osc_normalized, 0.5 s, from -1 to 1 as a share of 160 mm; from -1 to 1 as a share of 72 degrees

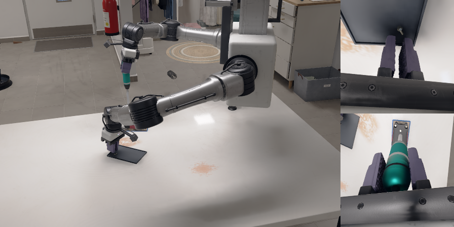R 553 -31 310, 24 10 -97, 36 -93 -1, 32. L 565 207 33, 15 -6 -99, 41 91 1, 10. Base. Camera 62 1579 948, 16 -87 -46, -99 -17 -2

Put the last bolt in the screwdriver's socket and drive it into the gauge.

[0.000, 0.000, 0.000, 0.000, 0.000, 0.000, 1.00, 0.014, 0.046, 0.091, -0.005, -0.016, 0.133, 0.79, 0.000, 0.000, 0.000]
